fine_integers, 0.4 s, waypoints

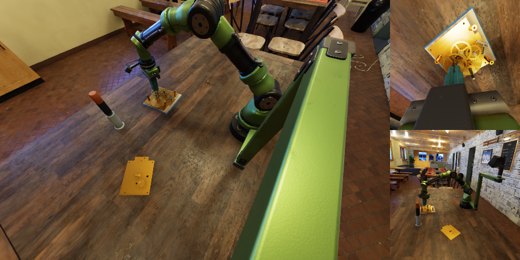R 510 79 79, 1 -1 -100, -95 32 -1, 3. Camera 18 441 534, 30 -46 -83, -84 -55 0
50980,7854,7921,-18318,25464,-200,324

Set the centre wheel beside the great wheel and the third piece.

50974,7860,8121,-18307,25458,-319,0
